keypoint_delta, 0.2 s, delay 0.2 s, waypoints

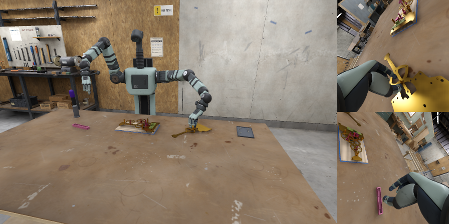R -549 304 1234, -1 100 1, 31 1 -95, 9, tips 13 24 104, 13 54 105, 6 37 62, -8 34 55. L 161 496 1093, 2 100 1, 82 -3 58, 9, tips 12 -24 104, 13 -54 105, 5 -37 62, -9 -34 55. Base. Camera 526, 0 34 94, 100 0 0

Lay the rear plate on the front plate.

R499500500499501504502501496t500500500i500500500m500500500r500500499 L503512501494500495502500501t500500500i500500500m500500500r500500499 B499500500
